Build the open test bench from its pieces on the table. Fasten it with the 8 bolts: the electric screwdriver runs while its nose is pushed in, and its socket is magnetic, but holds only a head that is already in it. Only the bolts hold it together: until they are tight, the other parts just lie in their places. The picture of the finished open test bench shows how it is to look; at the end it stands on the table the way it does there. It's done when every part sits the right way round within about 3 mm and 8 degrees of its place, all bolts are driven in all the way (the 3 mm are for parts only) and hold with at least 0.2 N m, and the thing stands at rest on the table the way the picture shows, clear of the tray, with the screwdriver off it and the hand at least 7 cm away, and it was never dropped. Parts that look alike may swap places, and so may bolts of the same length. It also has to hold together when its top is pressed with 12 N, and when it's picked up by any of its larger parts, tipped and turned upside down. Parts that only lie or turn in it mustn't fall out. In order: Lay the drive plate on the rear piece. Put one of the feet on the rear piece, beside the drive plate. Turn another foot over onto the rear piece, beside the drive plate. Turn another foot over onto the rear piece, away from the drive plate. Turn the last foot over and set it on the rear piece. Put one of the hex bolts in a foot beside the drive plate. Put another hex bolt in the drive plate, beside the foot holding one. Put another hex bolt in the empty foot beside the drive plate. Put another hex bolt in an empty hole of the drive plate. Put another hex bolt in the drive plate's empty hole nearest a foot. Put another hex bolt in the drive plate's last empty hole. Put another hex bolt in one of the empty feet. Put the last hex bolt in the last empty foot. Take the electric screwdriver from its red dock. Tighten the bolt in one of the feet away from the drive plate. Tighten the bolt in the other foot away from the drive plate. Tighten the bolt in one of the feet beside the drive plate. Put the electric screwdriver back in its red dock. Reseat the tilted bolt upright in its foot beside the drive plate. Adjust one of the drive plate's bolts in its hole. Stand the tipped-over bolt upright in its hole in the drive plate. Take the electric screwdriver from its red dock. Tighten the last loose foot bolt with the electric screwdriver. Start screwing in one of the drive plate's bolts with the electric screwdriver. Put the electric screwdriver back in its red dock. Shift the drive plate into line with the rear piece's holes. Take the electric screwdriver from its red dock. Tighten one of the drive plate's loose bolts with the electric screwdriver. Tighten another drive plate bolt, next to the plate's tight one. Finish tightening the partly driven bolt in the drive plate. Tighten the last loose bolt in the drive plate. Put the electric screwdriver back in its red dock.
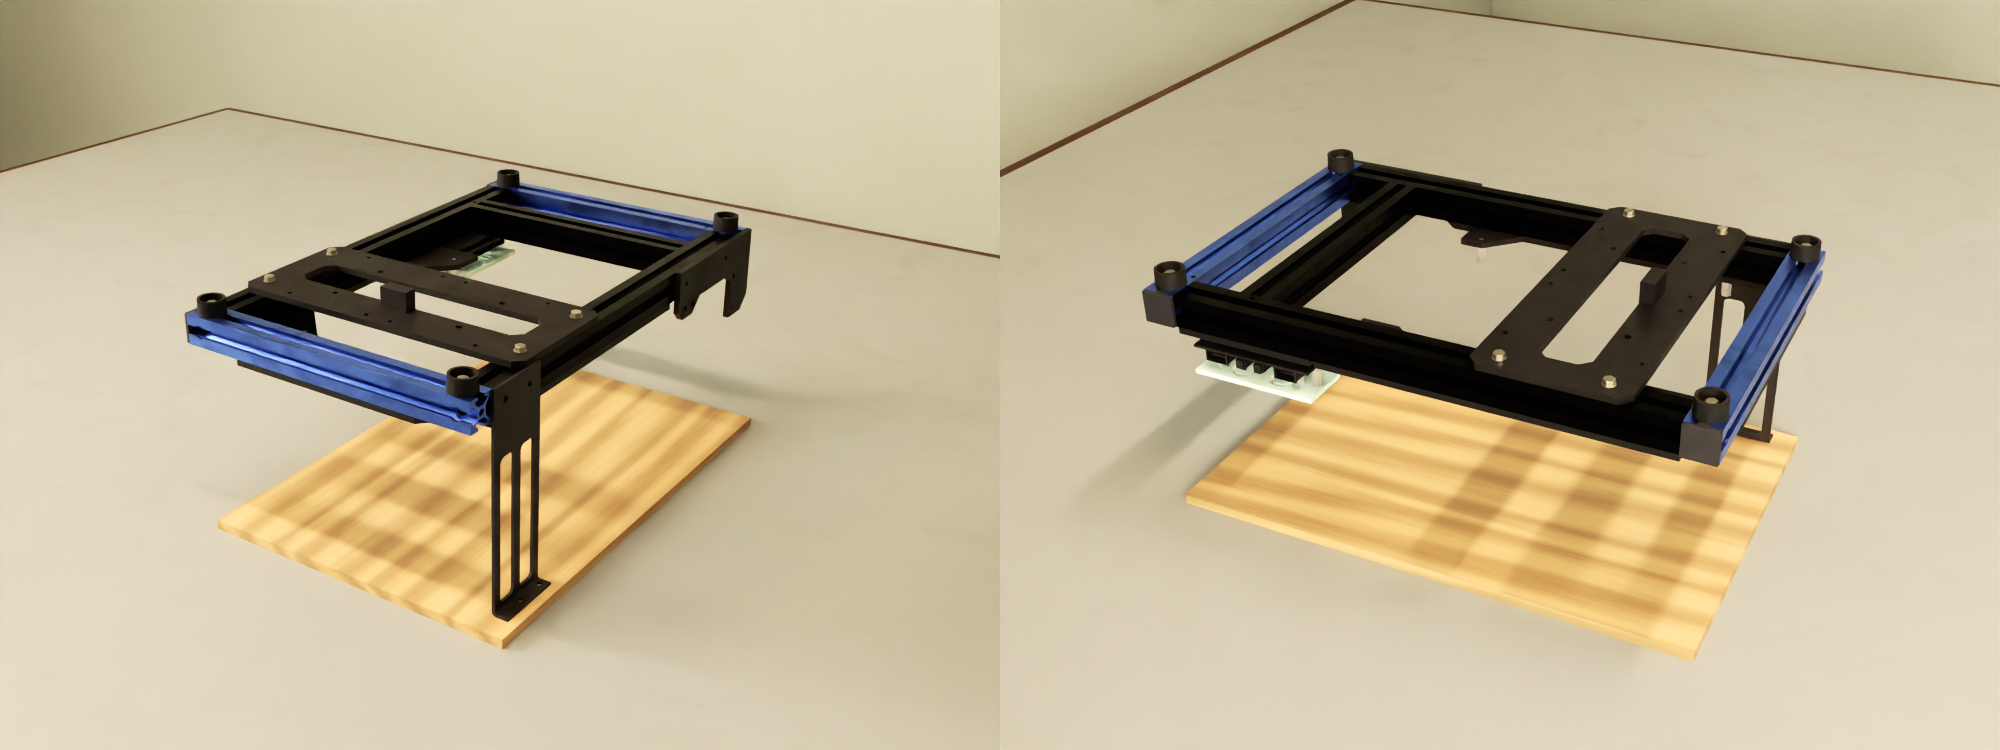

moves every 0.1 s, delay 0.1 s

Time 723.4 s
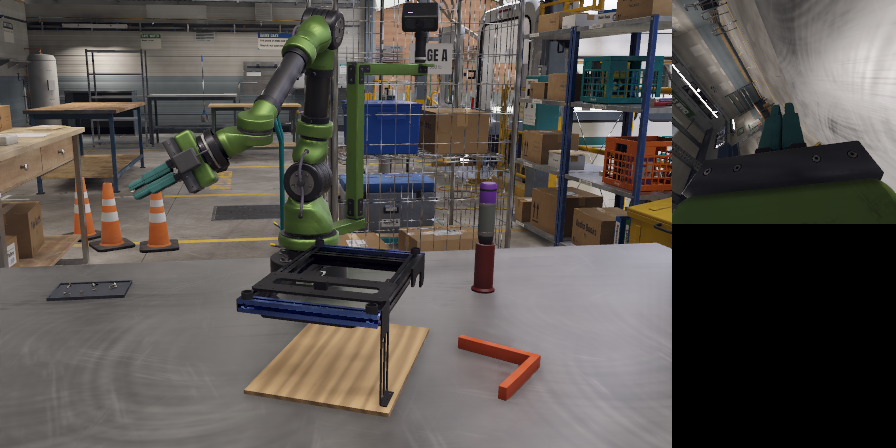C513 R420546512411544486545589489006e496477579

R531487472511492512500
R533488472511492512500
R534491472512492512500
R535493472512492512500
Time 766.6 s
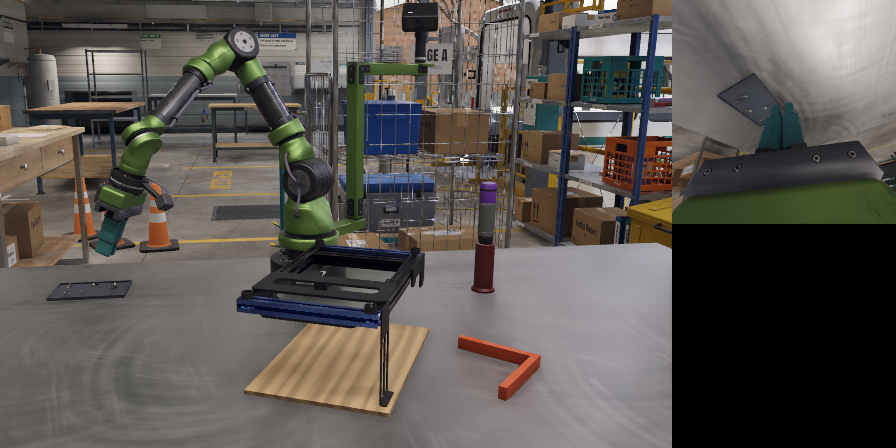C513 R393581542461592497488492401006e452485598

R515483485506487511500
R516483484507487511500
R516483484507487510500
R516483483508487510500
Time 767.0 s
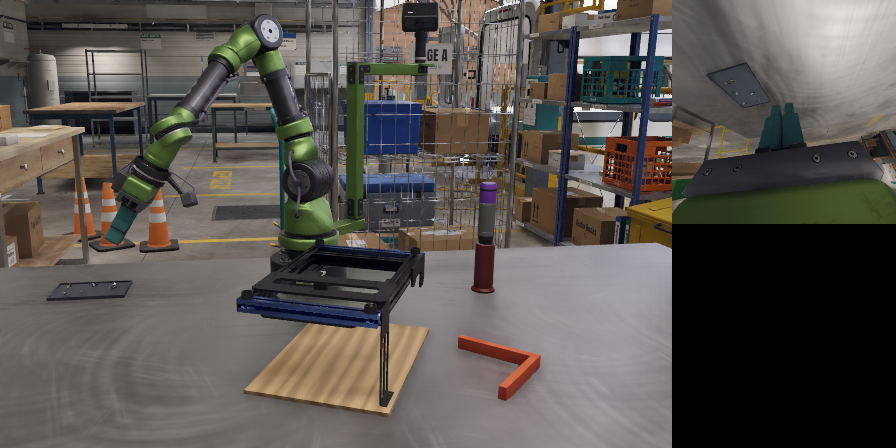C513 R400573536447585496509501400006e464479592

R518483484508488510500
R519483485508488511500
R519485485509488510500
R520485483510488510500
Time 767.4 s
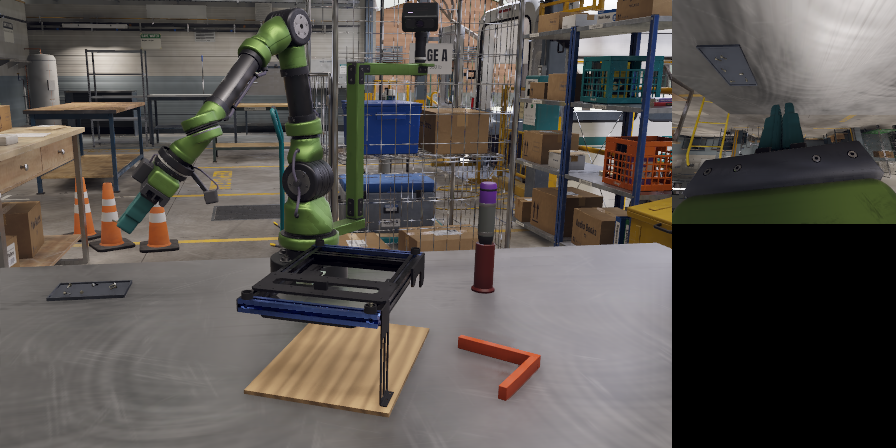C513 R408565529434575494527516405006e481476584

R521485482510489510500e534503487
R521485482510489510500
R521486483511489509500
R522487483512489509500
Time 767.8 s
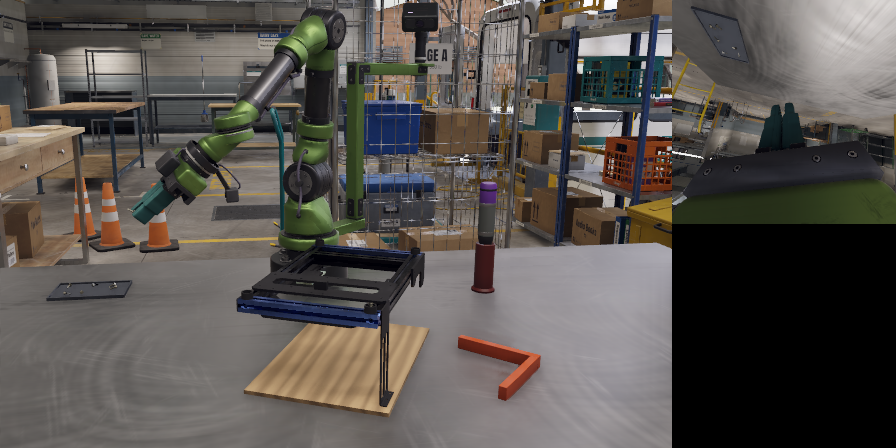C513 R417559521424565492539535415006e497477578

R522489483512489510500
R522490482511490510500
R521489483512490509500
R521488483513490509500
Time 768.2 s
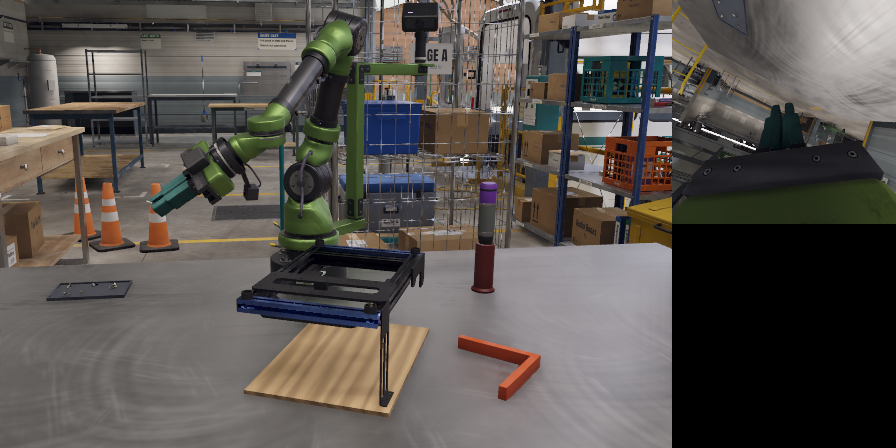C513 R427553513417555490545556430006e508479575

R523490483512491509500
R524492482512491509500
R524493481513491509500
R524493481514491508500
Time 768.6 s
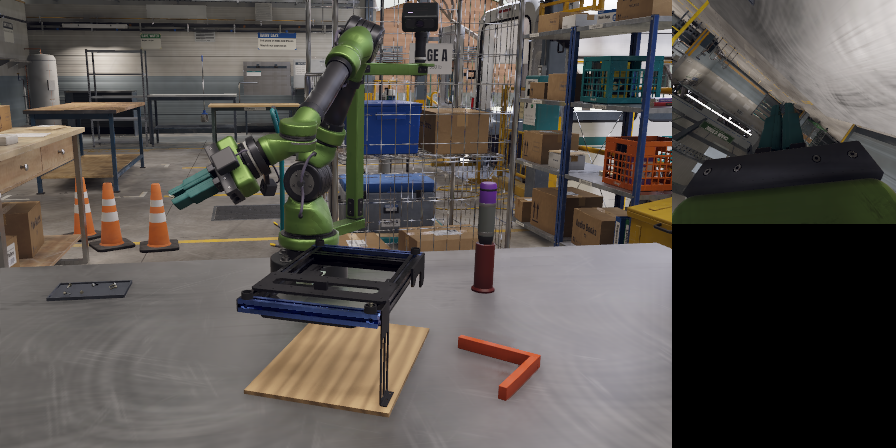C513 R438549506411545487545574449006e516483574

R524493481514491508500
R523493480514492509500
R522494481514492509500
R523496483514492508500
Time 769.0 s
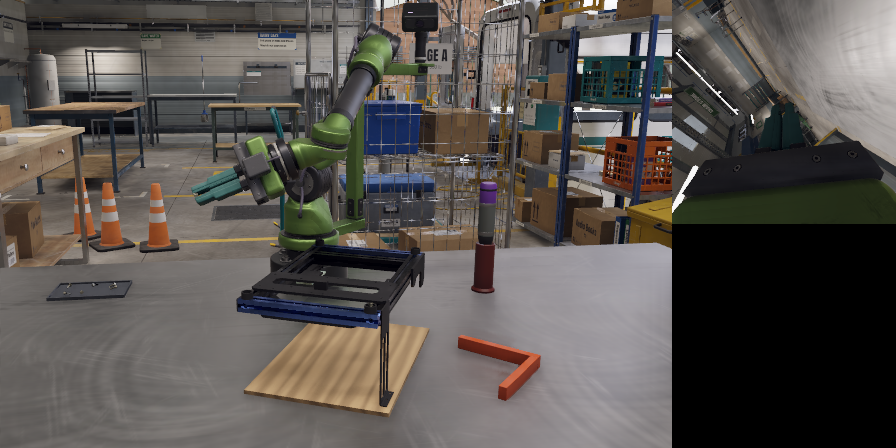C513 R448546497408535484539588473006e524487570

R523496483514492508500
R523496483514493508500
R523497485515493508500
R523499486515493508500
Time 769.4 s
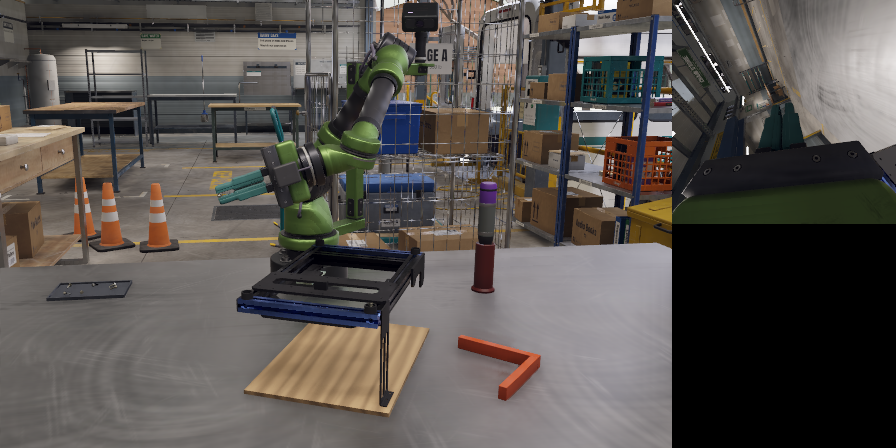C513 R459544490406527480529596497006e530491568

R523500485515493507500
R523501484515493507500
R522501484515493508500
R522501483515494508500
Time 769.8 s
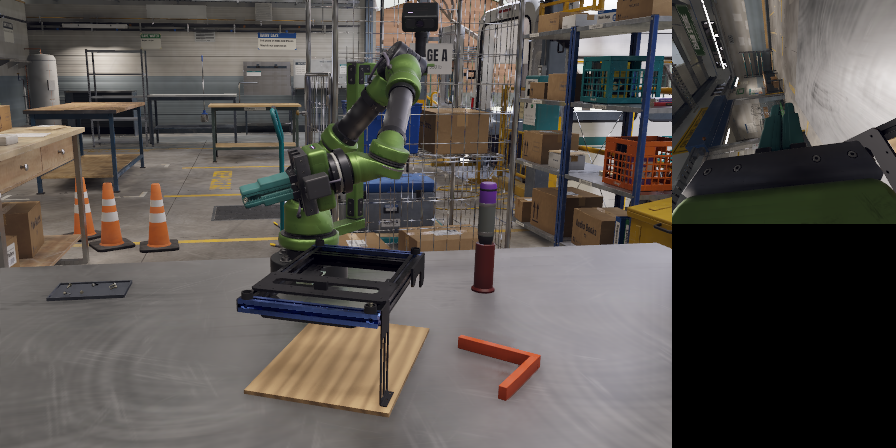C513 R469544483406522475516596522006e534496566

R523503483516494507500
R523504484516494507500
R522504484516494507500
R522505484516495507500
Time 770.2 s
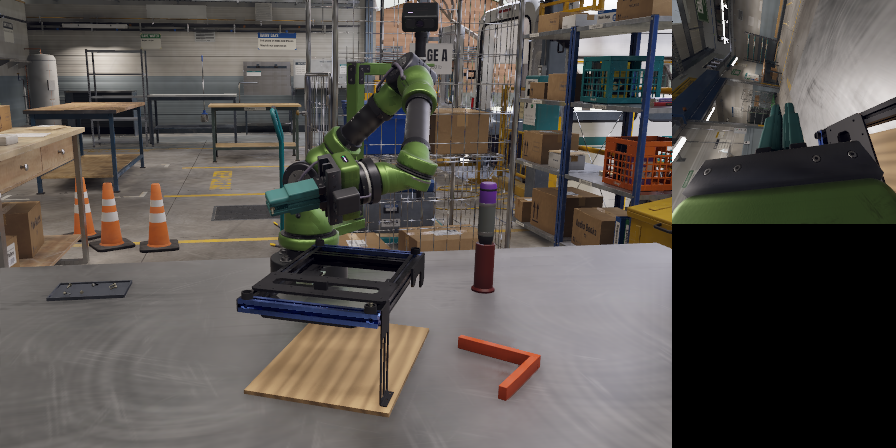C513 R480545476406517471502589546006e539501562

R522506485516495506500
R522505485516495506500
R521505485516495506500
R521507486516495506500
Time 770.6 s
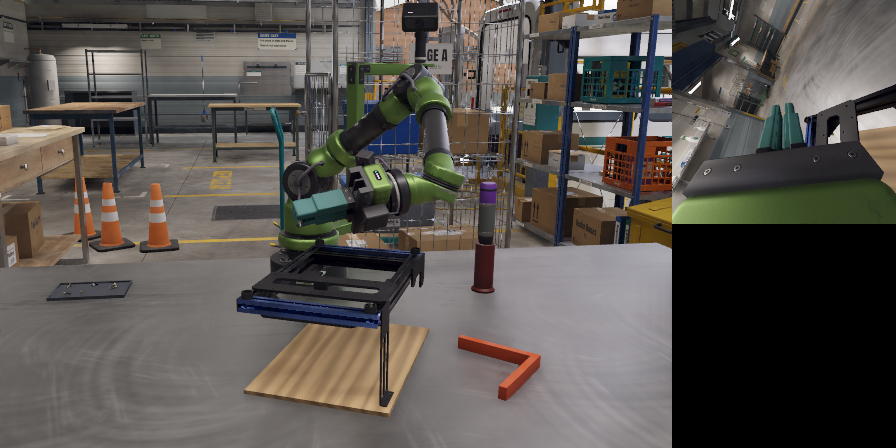C513 R490547469407515468489574566006e541506558

R521507487517495506500
R521506487517495506500
R521507487517495506500
R520508487517495506500
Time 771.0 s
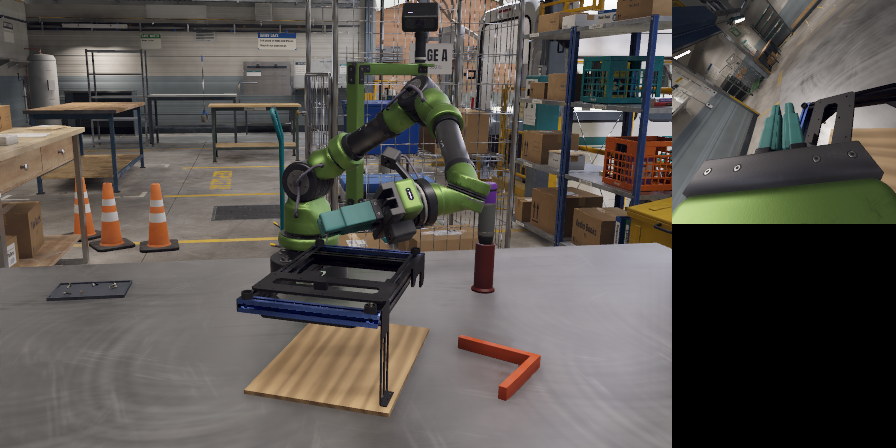C513 R499550463408515465477554581006e543511554

R520508487517495506500
R521509487517496505500
R520510488517496505500
R519512488517496505500
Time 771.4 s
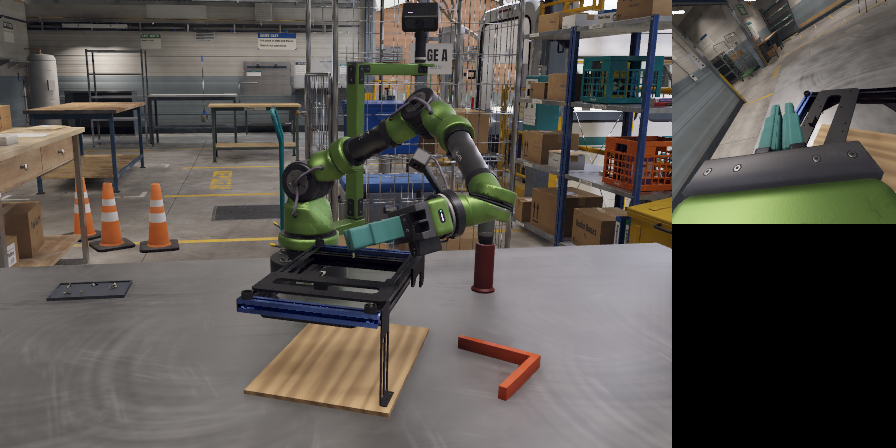C513 R508554457409516463468528590006e545517550

R516512490514497504500
R513512493512497503500
R509511495508498502500
R505511497505499501500
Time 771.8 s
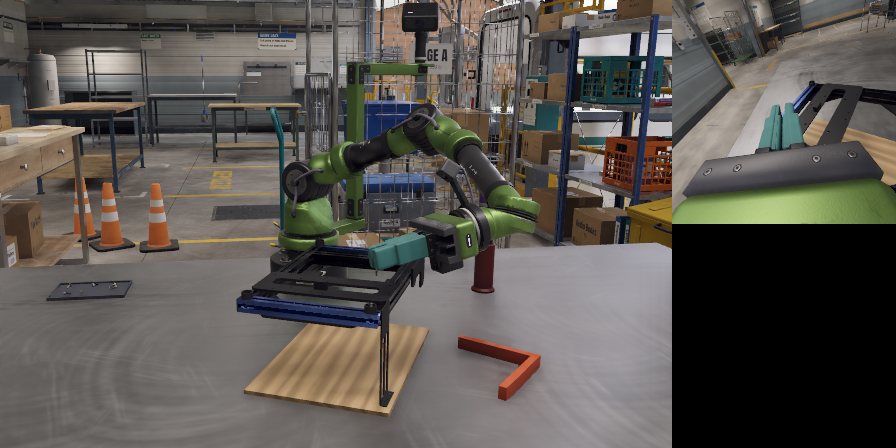C513 R516559453409518462462505592006e545524545

R502509498
R501506499
R500503500
R500501500
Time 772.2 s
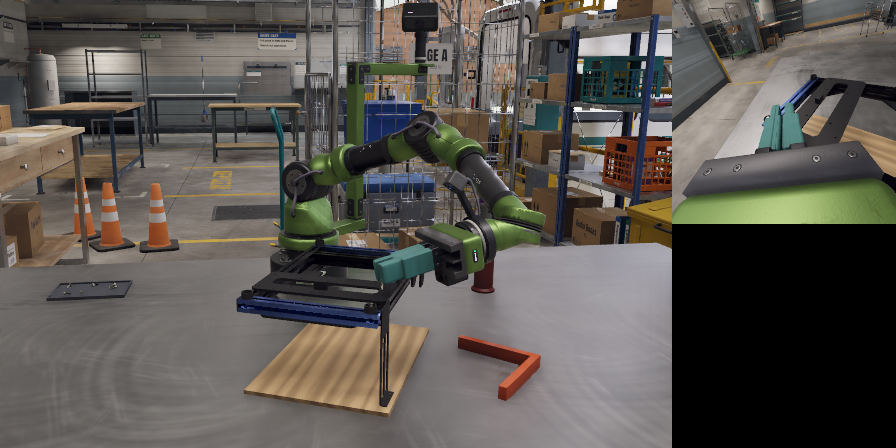C513 R517563452410519462461501592006e545527544

hold
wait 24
R500501500
R499502500
R499503500
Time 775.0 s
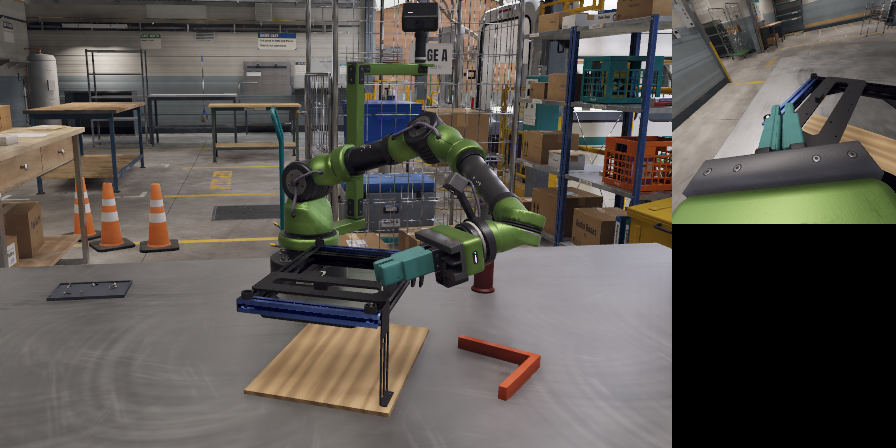C513 R517563452410519462461501592006e545527544

R499504499
R499503499
R499502500
R500502500
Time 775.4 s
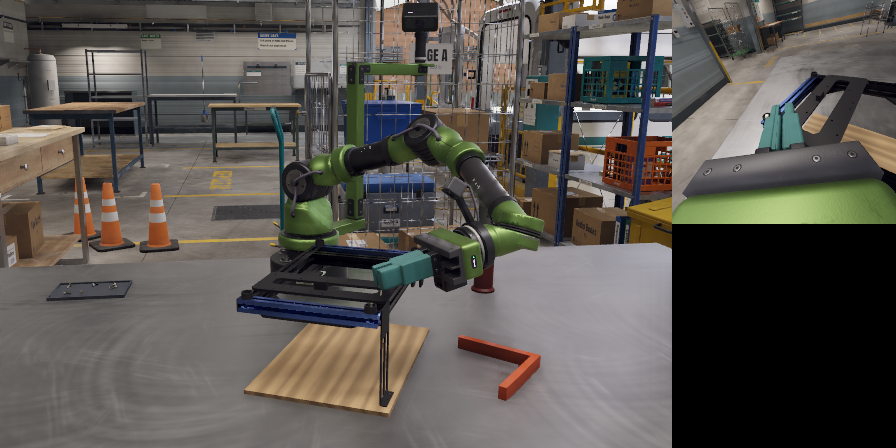C513 R517565452410519462461501592006e545528543

hold
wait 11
R500501501
hold
R501500501
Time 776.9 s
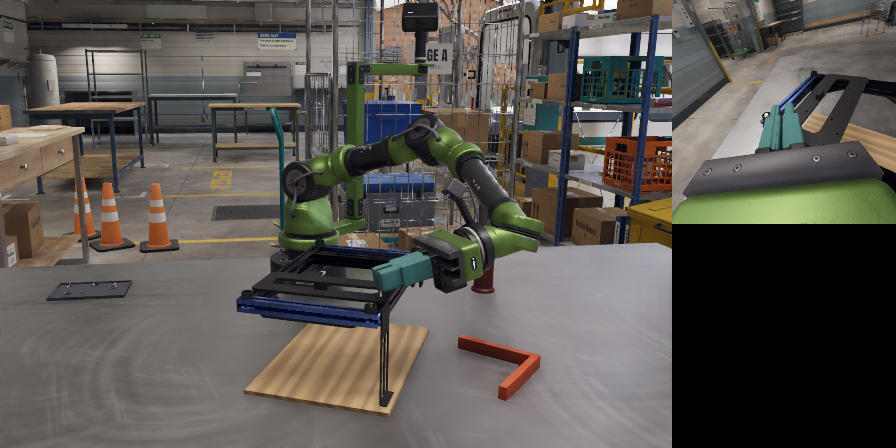C513 R517565452410519462461501592006e545528543

hold
hold
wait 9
R500501500
R500502500
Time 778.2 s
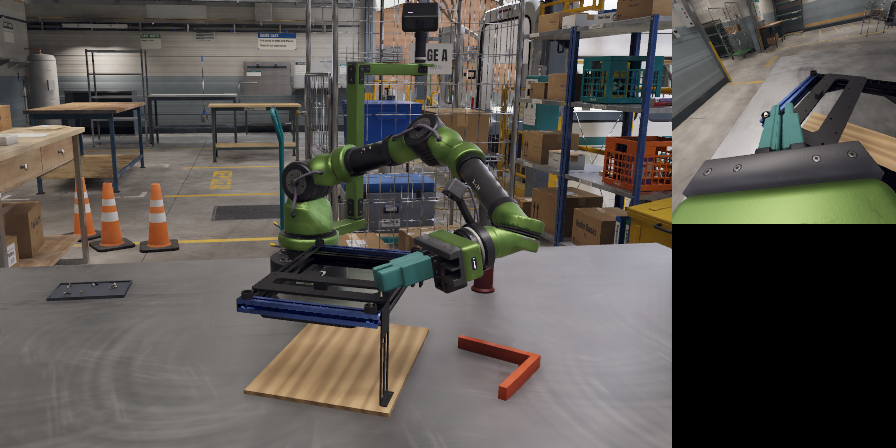C513 R517565452410519462461501592006e545528544

R500503500501500501500
hold
R500502500500500500500
hold
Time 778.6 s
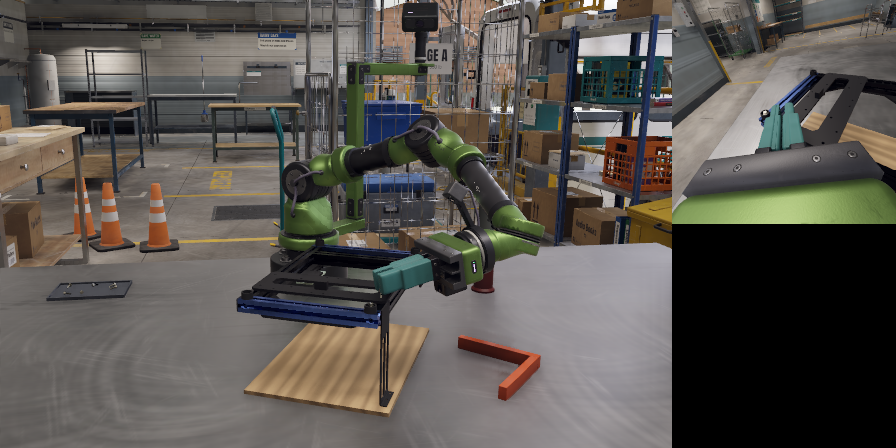C513 R517566452409519462461500592006e546529543

hold
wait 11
R500501500
R500501501
R500502501
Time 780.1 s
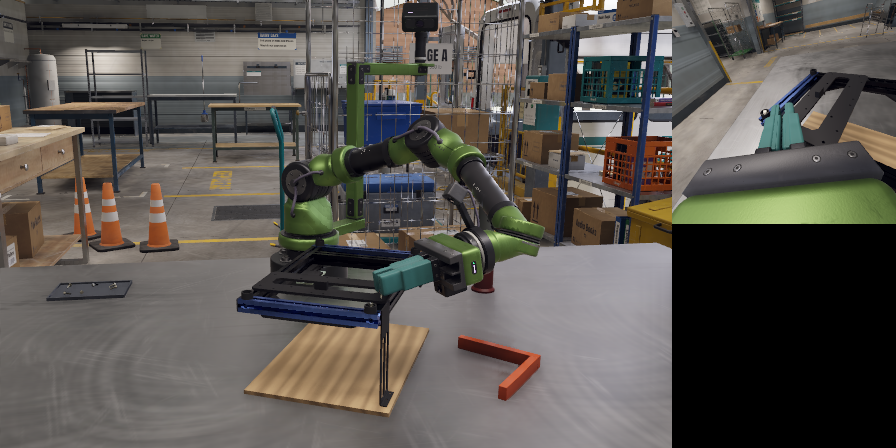C513 R517567452409519462461500592006e546529543

R500502500
hold
hold
hold
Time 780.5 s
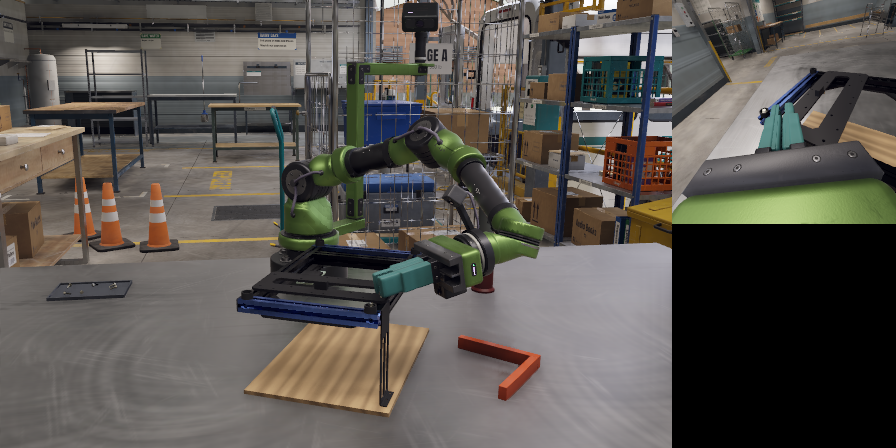C513 R517567452409519462461500592006e546529543

hold
hold
hold
hold
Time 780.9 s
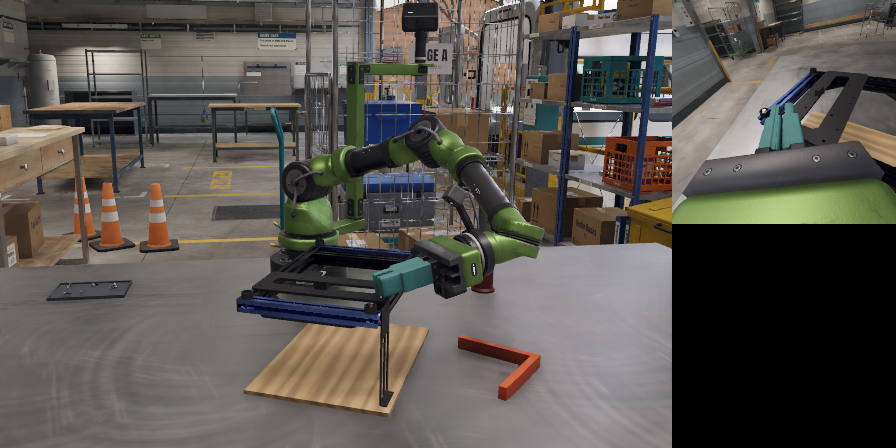C513 R517567452409519462461500592006e546529543

hold
hold
hold
hold
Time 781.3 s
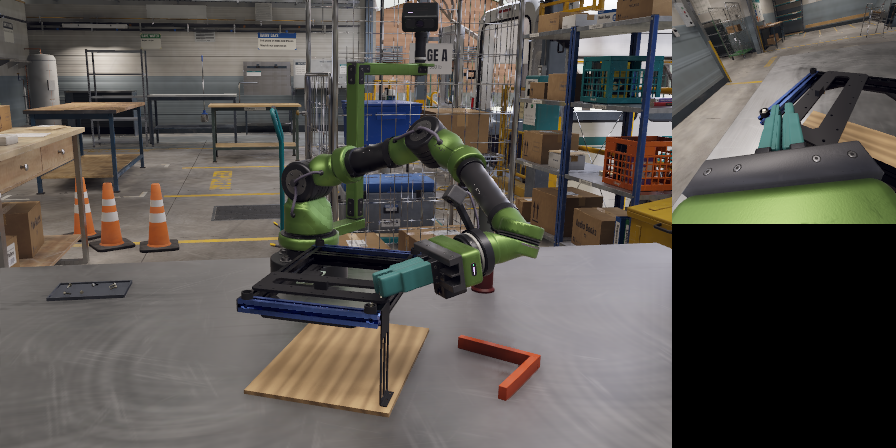C513 R517567452409519462461500592006e546529543

hold
hold
hold
hold
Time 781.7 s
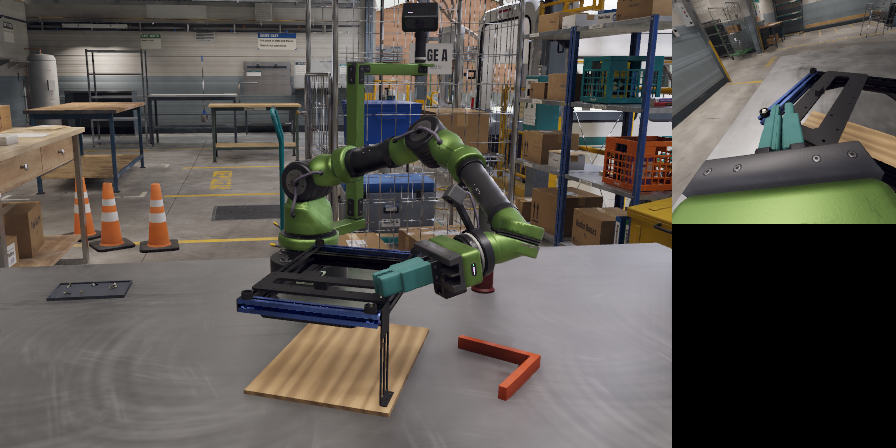C513 R517567452409519462461500592006e546529543

hold
hold
hold
hold
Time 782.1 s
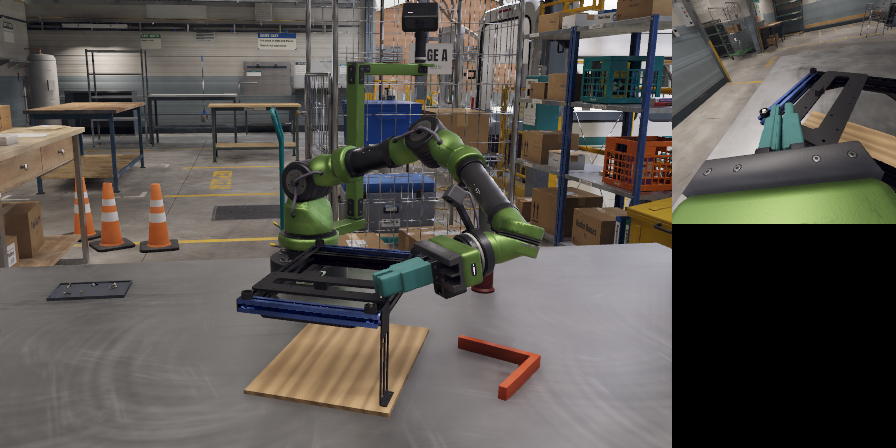C513 R517567452409519462461500592006e546529543

hold
hold
hold
hold
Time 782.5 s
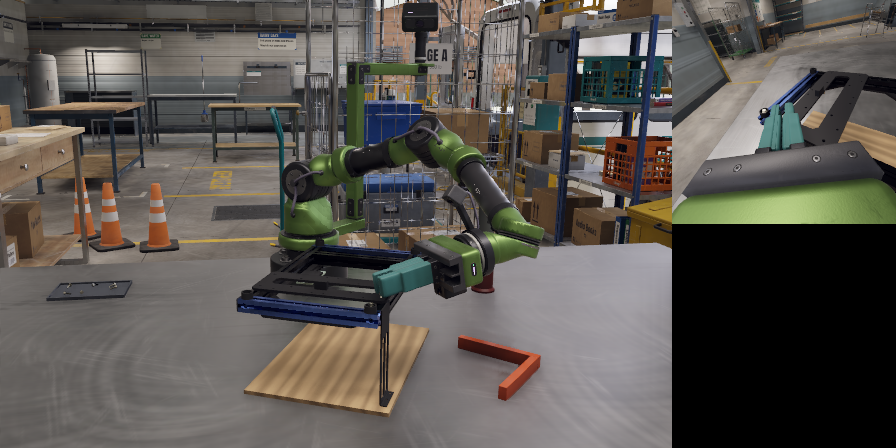C513 R517567452409519462461500592006e546529543

hold
hold
hold
hold
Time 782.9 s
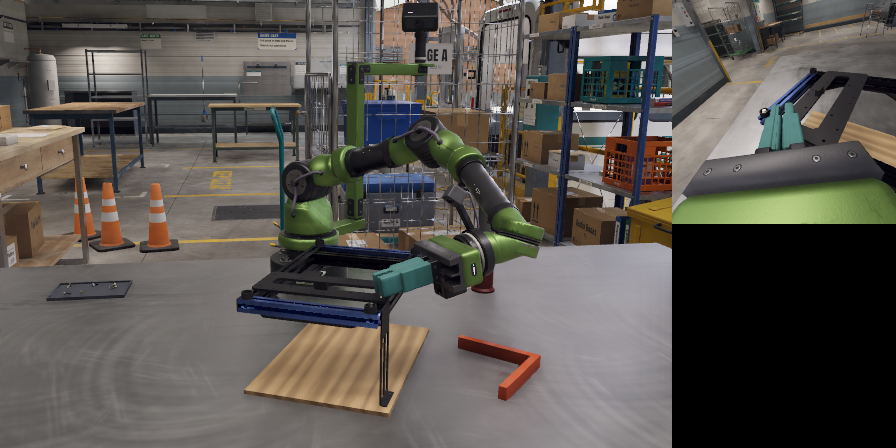C513 R517567452409519462461500592006e546529543

hold
hold
hold
hold
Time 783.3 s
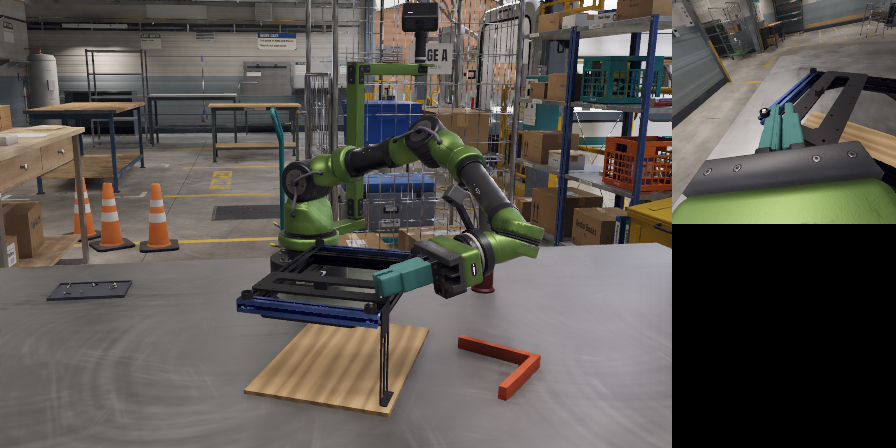C513 R517567452409519462461500592006e546529543

hold
hold
hold
hold
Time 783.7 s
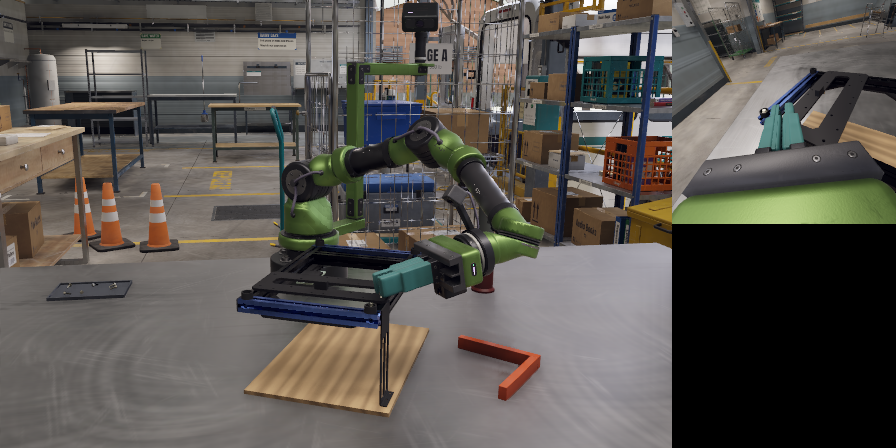C513 R517567452409519462461500592006e546529543

hold
hold
hold
hold
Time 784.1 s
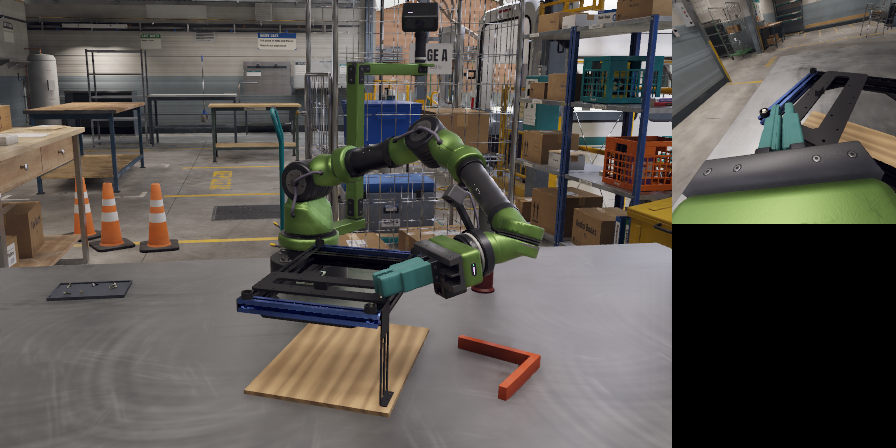C513 R517567452409519462461500592006e546529543

hold
hold
R500500500500500500514
R500500500500500500509
hold
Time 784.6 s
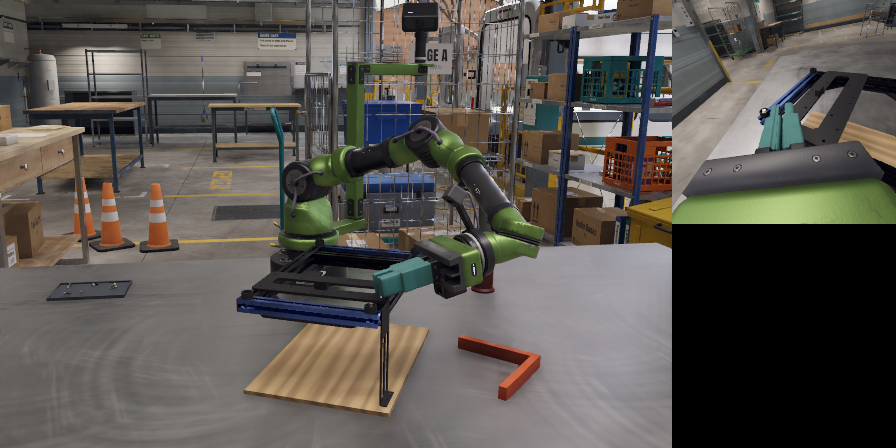C513 R517567452409519462461500592006e546529543

hold
hold
hold
hold
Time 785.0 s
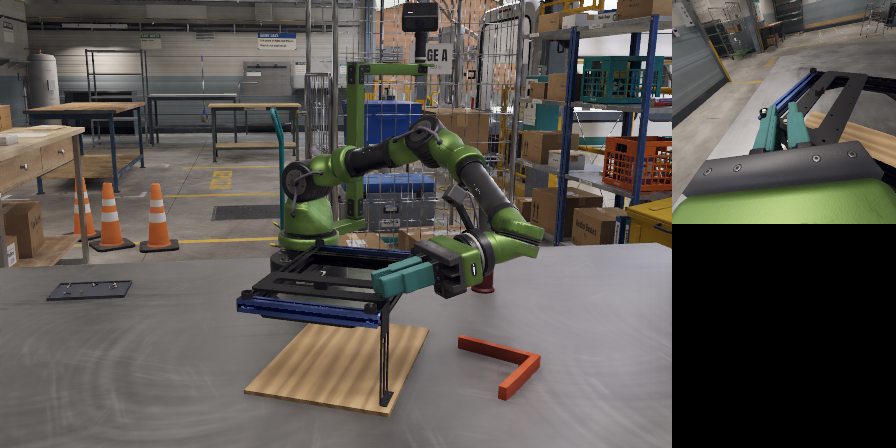C513 R517567452409519462461500592015e546529543

R499494501
R498488501498500499500
R495486502494501498500
R492487504490502496515
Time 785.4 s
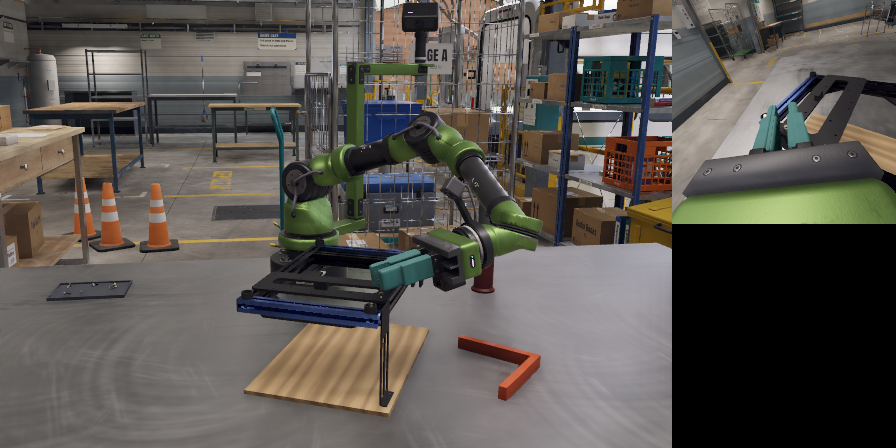C513 R516564453410519462461503592015e546527544

R489488506487503495500
R488489508484504494500
R487490508483504493500
R486490508483504493500
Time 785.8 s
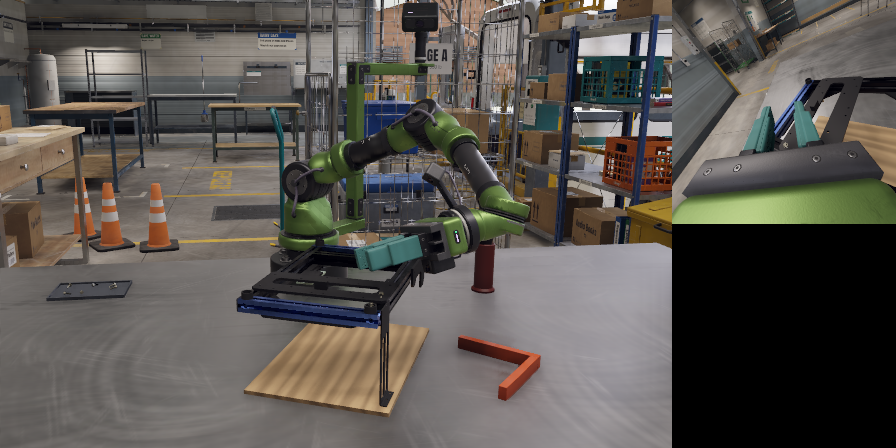C513 R511559456409518462467526591030e545521547

R486492509484504493500
R485492510484504493500
R485492510484504493500
R484493510484504493500
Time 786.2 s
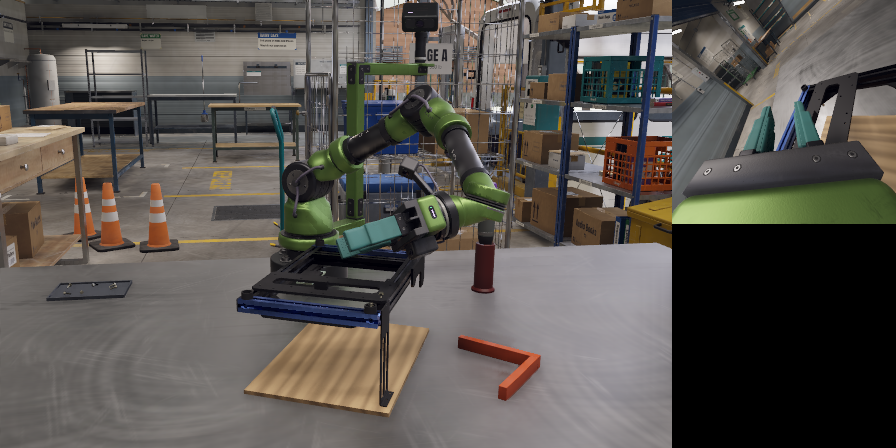C513 R505555460409519462477551583030e544515551

R483493509483505493500
R484493509483505493500
R485494509484505493500
R485495510484505493500
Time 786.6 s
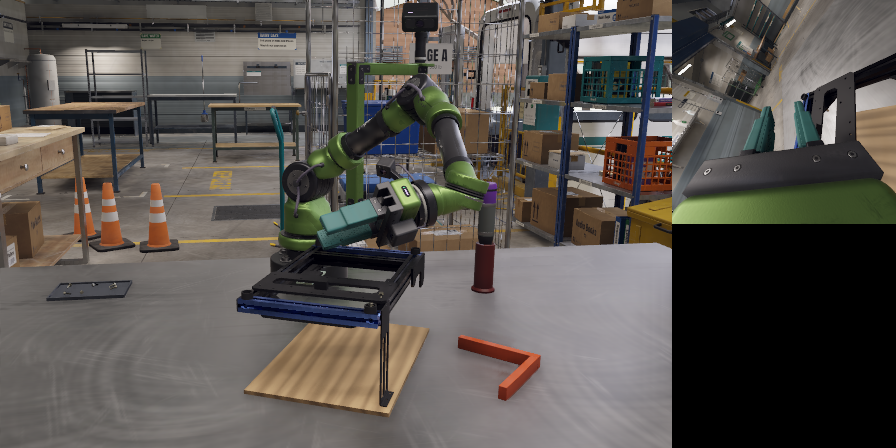C513 R497552464409520464489572568030e543510555

R485494510484505493500
R484494510484505493500
R484495511484505493500
R485496511484505493500
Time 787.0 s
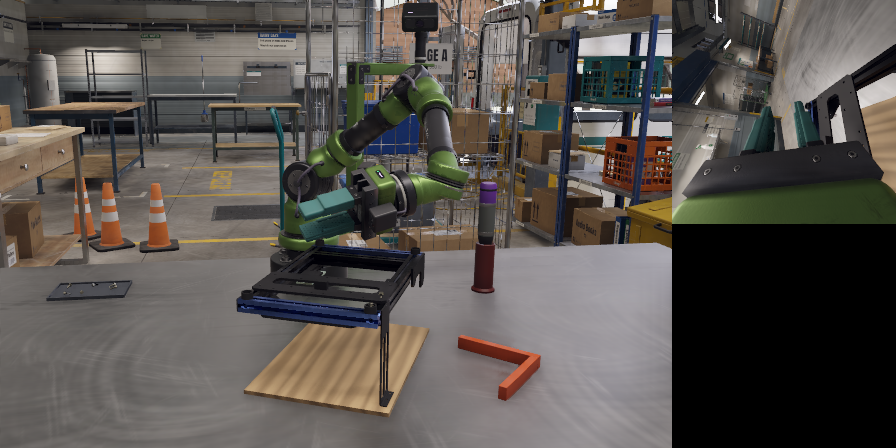C513 R490549468409522466502588548030e541506558

R484496512484505493500
R483496512484505493500
R483495512484506493500
R483496512485506493500
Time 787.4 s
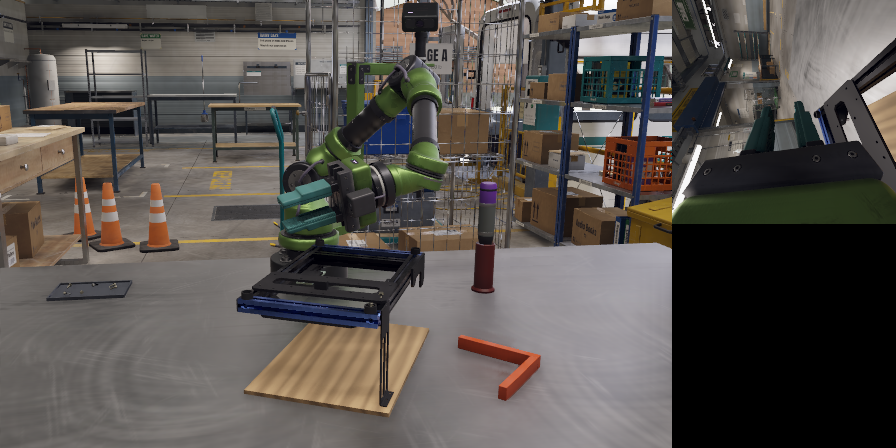C513 R483548473409523467516596525030e539502562

R484497511485506493500e492489506
R484497511484506493500
R483496512484506493500
R483496512485506493500
